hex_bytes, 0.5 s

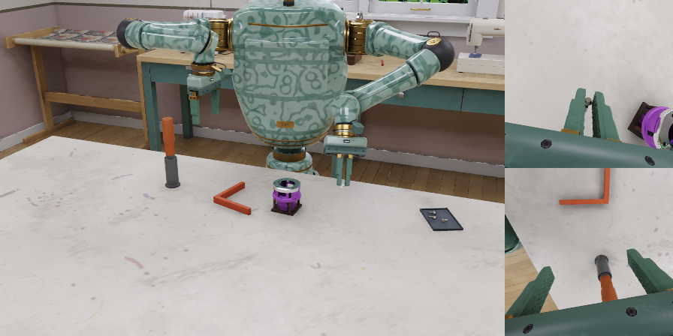R -141 464 1450, -1 100 0, -44 0 -90, 96. L 238 607 1290, -8 86 -50, -100 -6 6, 11. Base. Camera 705, -1 40 92, 100 1 0

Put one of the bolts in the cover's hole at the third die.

8008008008008008001FF825DA771E7C1AA98F9FF3800800800
